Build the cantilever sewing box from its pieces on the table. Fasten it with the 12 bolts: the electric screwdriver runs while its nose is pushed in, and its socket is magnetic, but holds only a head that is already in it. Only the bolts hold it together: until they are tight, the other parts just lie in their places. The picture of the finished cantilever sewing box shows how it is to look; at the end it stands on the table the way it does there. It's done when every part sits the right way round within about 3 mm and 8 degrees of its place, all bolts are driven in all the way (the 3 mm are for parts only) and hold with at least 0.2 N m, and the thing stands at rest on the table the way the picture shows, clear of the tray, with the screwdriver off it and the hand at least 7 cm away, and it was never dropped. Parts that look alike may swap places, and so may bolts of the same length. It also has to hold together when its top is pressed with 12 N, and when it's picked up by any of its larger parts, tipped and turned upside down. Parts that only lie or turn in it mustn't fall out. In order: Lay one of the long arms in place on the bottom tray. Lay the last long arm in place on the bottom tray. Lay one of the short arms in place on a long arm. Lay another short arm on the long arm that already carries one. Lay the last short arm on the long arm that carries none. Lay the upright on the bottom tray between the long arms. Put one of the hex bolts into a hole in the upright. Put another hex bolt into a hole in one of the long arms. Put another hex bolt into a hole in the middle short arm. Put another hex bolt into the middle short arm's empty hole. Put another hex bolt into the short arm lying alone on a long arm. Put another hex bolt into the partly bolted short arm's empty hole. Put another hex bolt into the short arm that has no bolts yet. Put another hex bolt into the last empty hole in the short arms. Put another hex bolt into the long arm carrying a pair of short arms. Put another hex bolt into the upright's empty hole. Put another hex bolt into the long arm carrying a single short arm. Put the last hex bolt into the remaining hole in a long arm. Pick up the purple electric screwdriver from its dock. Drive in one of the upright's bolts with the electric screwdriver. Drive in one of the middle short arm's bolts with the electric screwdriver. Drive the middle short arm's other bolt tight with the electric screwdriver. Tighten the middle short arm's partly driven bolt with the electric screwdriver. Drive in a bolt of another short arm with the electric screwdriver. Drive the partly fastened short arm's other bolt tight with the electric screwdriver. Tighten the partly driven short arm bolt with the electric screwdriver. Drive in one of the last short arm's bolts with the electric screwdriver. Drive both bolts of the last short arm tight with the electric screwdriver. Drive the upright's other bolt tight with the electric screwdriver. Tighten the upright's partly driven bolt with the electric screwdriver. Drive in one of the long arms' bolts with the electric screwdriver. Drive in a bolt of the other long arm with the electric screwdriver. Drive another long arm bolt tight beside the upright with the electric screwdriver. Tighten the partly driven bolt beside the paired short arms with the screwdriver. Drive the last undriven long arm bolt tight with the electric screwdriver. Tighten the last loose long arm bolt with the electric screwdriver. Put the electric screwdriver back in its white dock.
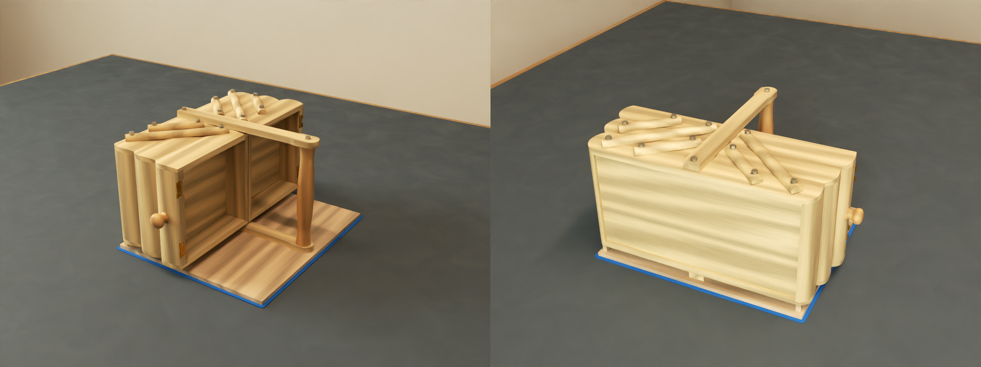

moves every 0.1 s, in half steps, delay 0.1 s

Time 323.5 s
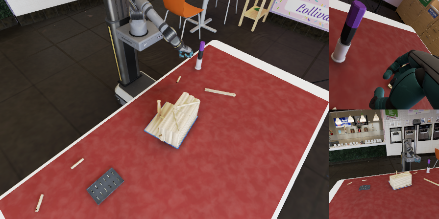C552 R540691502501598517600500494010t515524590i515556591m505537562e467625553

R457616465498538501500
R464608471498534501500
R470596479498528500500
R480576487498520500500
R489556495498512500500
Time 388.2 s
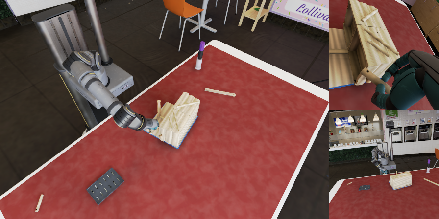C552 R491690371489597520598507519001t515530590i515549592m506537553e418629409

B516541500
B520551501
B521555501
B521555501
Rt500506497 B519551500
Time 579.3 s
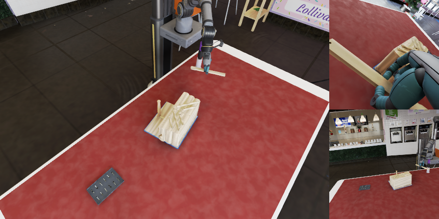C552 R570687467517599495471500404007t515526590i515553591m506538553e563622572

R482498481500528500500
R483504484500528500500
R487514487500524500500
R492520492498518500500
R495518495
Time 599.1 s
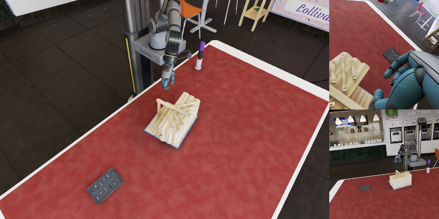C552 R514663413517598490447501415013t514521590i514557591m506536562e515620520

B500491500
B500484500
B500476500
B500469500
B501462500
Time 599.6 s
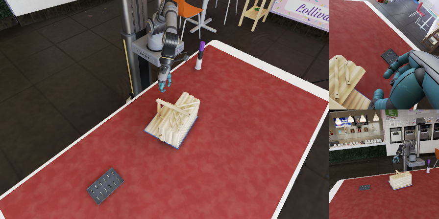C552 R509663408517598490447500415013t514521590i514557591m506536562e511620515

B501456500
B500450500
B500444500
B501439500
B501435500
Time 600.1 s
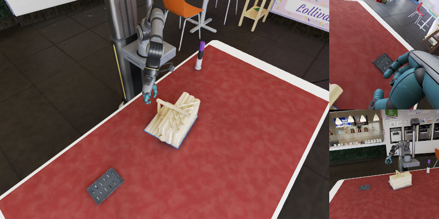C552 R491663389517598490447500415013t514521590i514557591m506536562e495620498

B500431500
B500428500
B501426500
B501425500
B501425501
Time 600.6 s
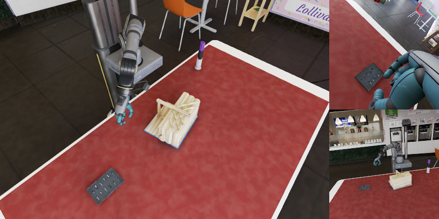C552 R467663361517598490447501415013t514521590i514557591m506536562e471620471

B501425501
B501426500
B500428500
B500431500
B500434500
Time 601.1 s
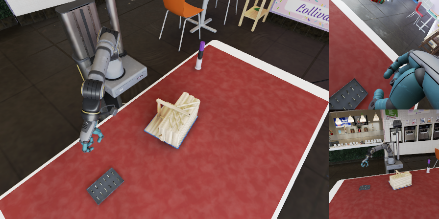C552 R441663333517598490447501415013t514521590i514557591m506536562e445620442

B501438500
B501442500
B501447500
B500453500
B500460500
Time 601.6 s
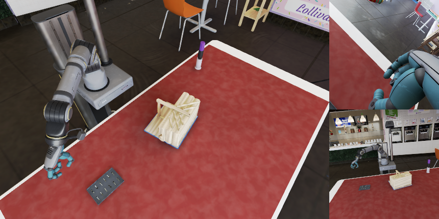C552 R421663310517598490447501415013t514521590i514557591m506536562e424620418

B500467500
B500474500
B500481500
B500489500
hold
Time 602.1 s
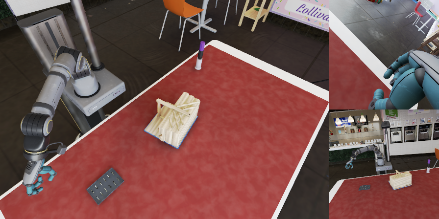C552 R411663299517598490447501415013t514521590i514557591m506536562e413620406

hold
hold
hold
hold
hold
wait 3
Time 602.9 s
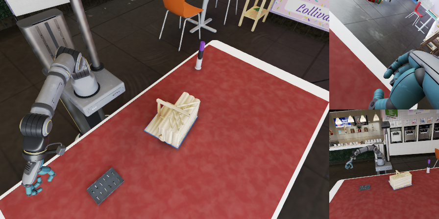C552 R411663299517598490447501415013t514521590i514557591m506536562e413620406

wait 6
R501496502
R508490510500502500500
R515492522498506500500t501504500i501496500
R526514537499508498500t501505500
R534542549499510498500i501496500
R540572557499510498500i500496500
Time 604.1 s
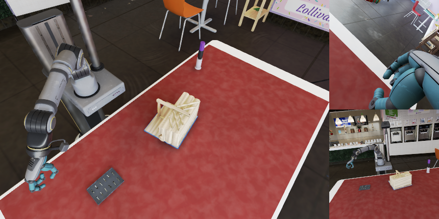C552 R413663302517598489445500416009t514524590i515555591m506536562e414617409

R543588562499510498500i500496501
R543596562499508498500t500501500i500496500
R542598557499508498500t500502500i500497500
R540600555499508498500t500503500
R539602550500510498500t500503500
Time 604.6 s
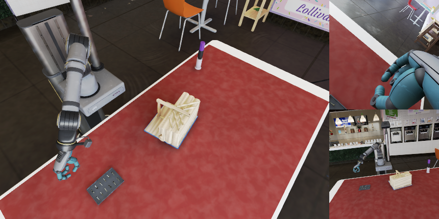C552 R423682316518597486439500420003t515527590i515549592m506536562e422614419

R538604548500510498500t500500499i500498499
R537602544498508500500t500502498i501496498m500500498
R533600543498506500500t500503498i501495498m500500497
R528592537498506500500
R521584532500506498500t500501502i499503502m499500502
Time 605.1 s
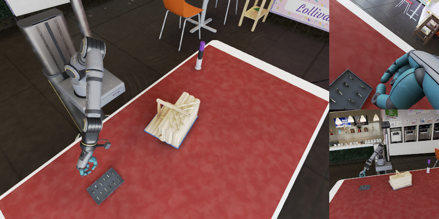C552 R431705326518597483434499424000t515530589i516546590m506536560e434620423

R515570522500506498500i499504502m500500502
R507554514m500500502
R503536507m500501501
R500520502
hold
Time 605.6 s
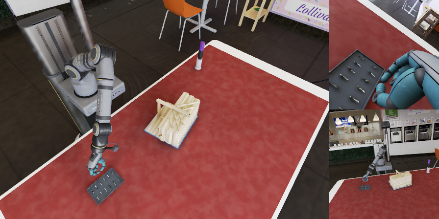C552 R434720331519597482432500427000t515531591i515548592m506536562e441628423

hold
hold
hold
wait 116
B500496500
B500484500
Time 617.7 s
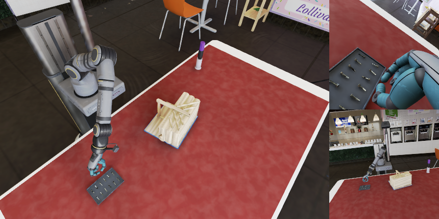C552 R434721331519597483432500427000t515531591i515548592m505537562e442629423

B500468501
B500455501
Rt500500499 B500448501
B500448502
B500455502
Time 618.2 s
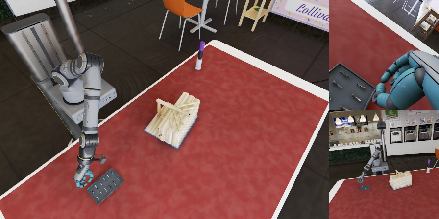C552 R421721317519597483432500427000t515531591i515548592m505537562e430629410

B500468501
B500484500
hold
hold
hold
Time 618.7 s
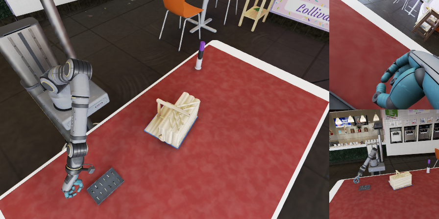C552 R414721309519597483432500427000t515531590i515548592m505537562e421629400

hold
hold
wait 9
R503498503
R515492514500496502500
R530492530498494501500
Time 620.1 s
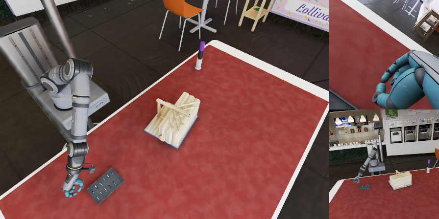C552 R415721309519597483432500426000t515531590i515548592m505537562e421629400

R551506547495490503500
R561526556495488503500
R562544558497486505500
R552550549497488503500
R535548535498492501500
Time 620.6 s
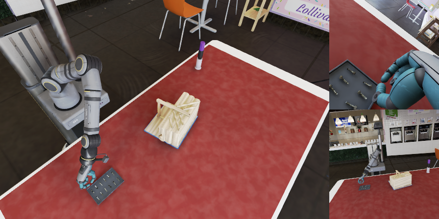C552 R426725320518597481439496421000t515531590i515548592m505537562e427631410

R520538521498494501500
R508522508
hold
hold
hold
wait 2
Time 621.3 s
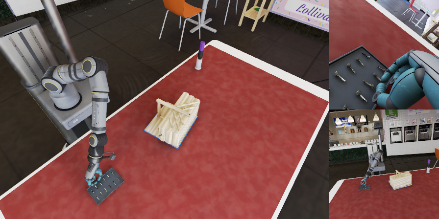C552 R430731324518597481442494419000t515531590i515548592m505537562e432637415

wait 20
R507504496500502498500
R517510490
R519518488500504498500
R514524491
R507520497
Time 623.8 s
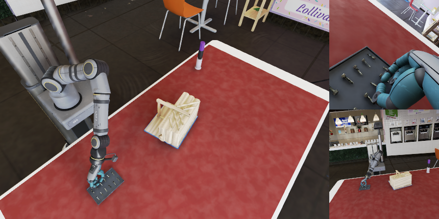C552 R433733322518596481440495420000t515531590i515548592m505537562e432639414

R502512499
hold
hold
R500500500t500499501
hold
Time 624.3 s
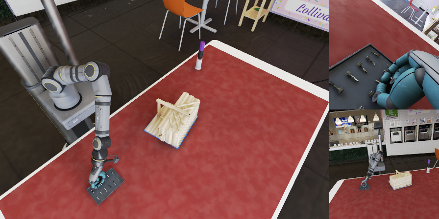C552 R433736322518596480440495420000t515531590i515548592m505537562e433642413

hold
hold
R499502498
R499504498t499500500
R500506498
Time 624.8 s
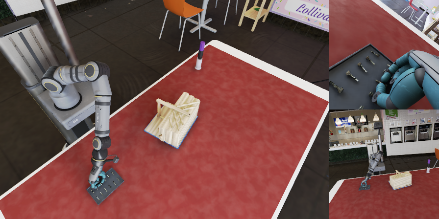C552 R433736322518596480440495420000t515530591i515548592m505537562e433642413

R500506500
R500508500
hold
R500506500
R500504498t500503501i501495500
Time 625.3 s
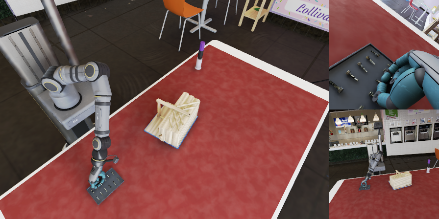C552 R433736322519596481440495420000t515532590i515548592m505537562e433642413

hold
Rt500503501
Rt500499500i500500499
Rt500500499i500499498m500500499
Ri500499499m500500498
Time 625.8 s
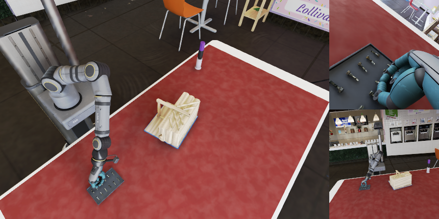C552 R433736322518596481440495420000t515534590i516545592m505537562e433642413

Rt500501500i500498500m500500497
R500502500
Rm500500498
hold
hold
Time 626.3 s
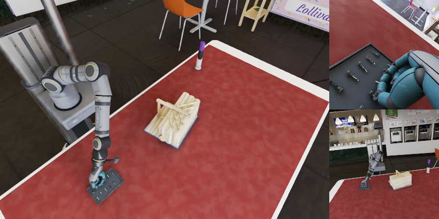C552 R433736322518596481440495420000t515533590i516544591m505537559e433642413

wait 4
Re506514508
hold
R500498498
R499486498
R498476500
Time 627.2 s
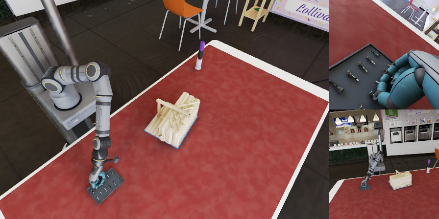C552 R433736322518596480440495420000t515533590i516544592m505537559e434643414

R498470500t500502499
R500476500
hold
hold
hold
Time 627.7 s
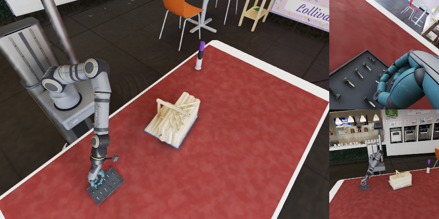C552 R433731322518596480440495420000t515533590i516544592m505537559e433640415

hold
hold
R498500500
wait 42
Rt501502499
hold
hold
hold
hold
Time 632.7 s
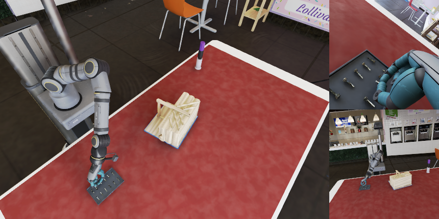C552 R433731322518596480440495420000t515533590i516544592m505537559e433640415

hold
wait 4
R500490500t500502499
R500474500
R502452500501498502500
R502434500
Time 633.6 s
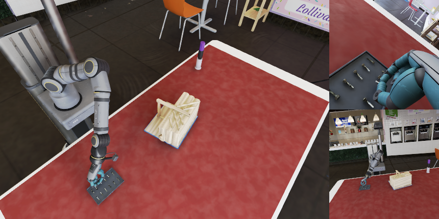C552 R433729322518596480440495420000t515533590i516544592m505537559e432639416

R502422499505496505500
R501420496506494508500
R501422494506492508500
R504428493506492510500
R506432493506490510500
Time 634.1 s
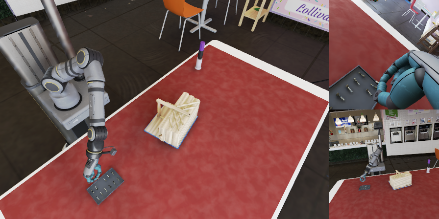C552 R434713322515598484443495418000t515533590i516544592m505537559e427628418

R505438495508490510500
R505442497508490510500
R503446497507490512500
R503450497507490512500
R503454495507490512500
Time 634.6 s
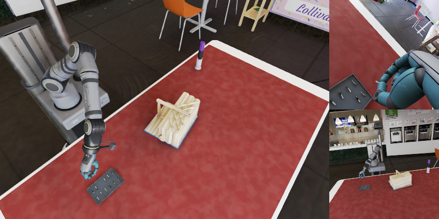C552 R435699321508599490450495413000t515534590i516544592m505537559e421622419

R506456493507490512500
R508458494509488514500
R510456494508488516500
R508456494508486516500
R508458492510484519500
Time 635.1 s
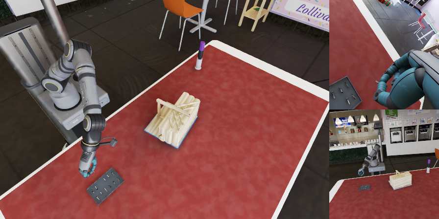C552 R436689320498600497458496409000t515534590i516544592m505537559e419619417

R510460492511480523500
R512462493510480525500
R512470493509482523500
R510478494506486518500
hold
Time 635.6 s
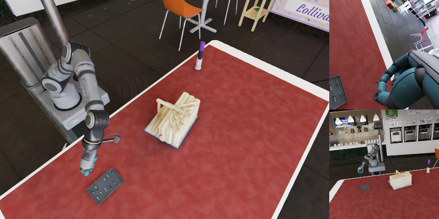C552 R438680319481598503472497404000t515534590i516544592m505537559e418619413

hold
hold
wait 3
B500501500
B501507500
B502515500
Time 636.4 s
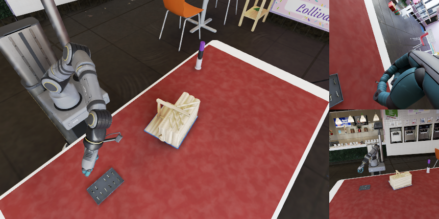C552 R438678319476597503475497403000t515534590i516544592m505537559e419620413

B503524500
B504532500
B505540500
B506548500
B506554500
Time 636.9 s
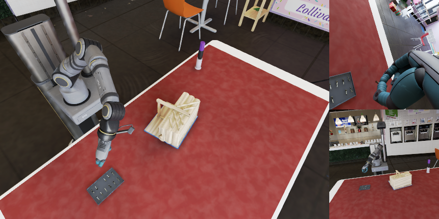C552 R450678329477597503475497403000t515534590i516544592m505537559e429620422

B507559500
B508564500
B508568500
B508571499
B509573499
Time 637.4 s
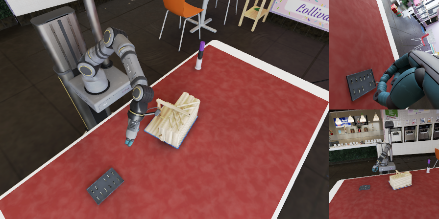C552 R475678351476597503475497403000t515534590i516544592m505537559e453620442

B509573500
B509572500
B509571500
B508569500
B508565500
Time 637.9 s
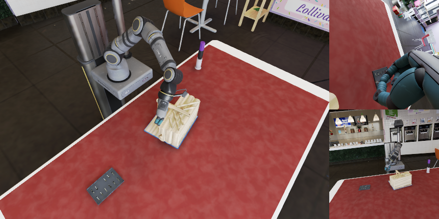C552 R504678376476597503475497403000t515534590i516544592m505537559e481620467

B507560500
B507554500
B506548500
B505541500
B504534500
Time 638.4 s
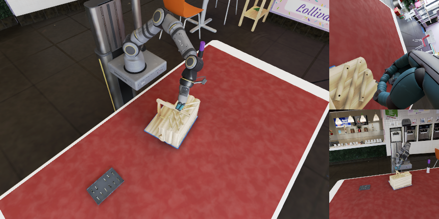C552 R526678395476597503475497403000t515534590i516544592m505537559e505620487

B503525500
B502516500
B501508500
hold
hold
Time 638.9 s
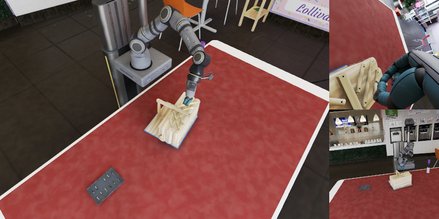C552 R533678401476597503475497403000t515534590i516544592m505537559e513620495

hold
hold
hold
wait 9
R500496498501496504500
R505492495503490513500
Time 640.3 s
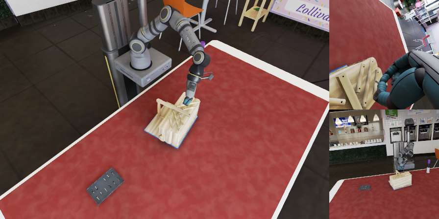C552 R533678401476597503475497403000t515534590i516544592m505537559e514620495

R511488490507480524500
R517492488508472535500
R519502488508468543500
R519520488505464547500
R517540490503466546500t500502499
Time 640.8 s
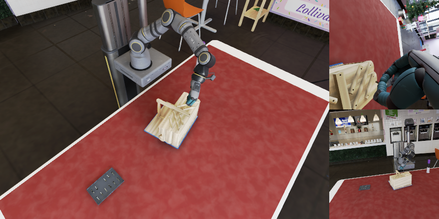C552 R535677399457590502491498400000t515534590i516544592m505537559e516624492

R514560491501470541500
R510568492499476531500
R503560495498486518500
R499540496
R499520498
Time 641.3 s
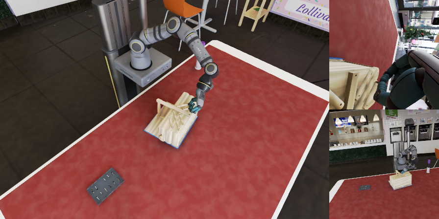C552 R537688397434574492513500401000t515534590i516544592m505537559e523633492

hold
hold
hold
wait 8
R500500500501500506500
R502504500500500518500
